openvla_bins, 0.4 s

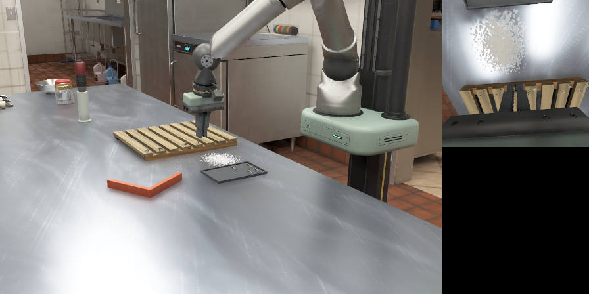R -56 -42 1432, -8 90 42, -86 15 -49, 6. Base. Camera 455, 0 -95 -30

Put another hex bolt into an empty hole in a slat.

119 133 143 145 127 139 0 128 128 128
